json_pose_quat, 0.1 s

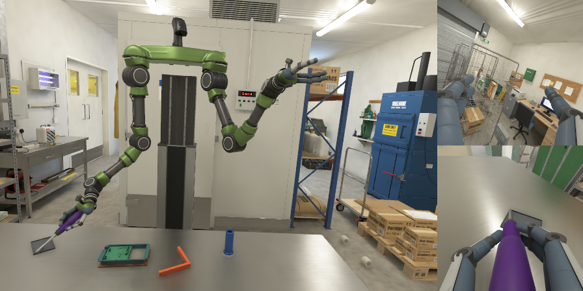R 427 -434 834, 72 -45 -53, -42 -89 18, 18, tips 0 -18 145, 12 18 146, -12 17 146. L 564 604 1589, 59 77 23, 73 -64 25, 118, tips 0 68 145, 12 -67 146, -12 -67 147. Base. Camera 1471 210 1433, -98 4 -17, 3 100 6
{"right": {"position": [0.427, -0.434, 0.834], "rotation": [0.184, 0.862, -0.149, 0.449], "gripper": 0.018, "thumb": [0.000, -0.018, 0.145], "index": [0.012, 0.018, 0.146], "middle": [-0.012, 0.017, 0.146]}, "left": {"position": [0.564, 0.604, 1.589], "rotation": [0.251, -0.516, -0.345, -0.743], "gripper": 0.118, "thumb": [0.000, 0.068, 0.145], "index": [0.012, -0.067, 0.146], "middle": [-0.012, -0.067, 0.147]}, "base": [0.000, 0.000, 0.000]}

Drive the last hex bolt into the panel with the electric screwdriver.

{"right": {"position": [0.429, -0.435, 0.835], "rotation": [0.178, 0.861, -0.157, 0.450], "gripper": 0.004, "thumb": [0.000, 0.008, 0.131], "index": [0.012, -0.005, 0.136], "middle": [-0.012, -0.008, 0.134]}, "left": {"index": [0.012, -0.066, 0.146], "middle": [-0.012, -0.066, 0.146]}}
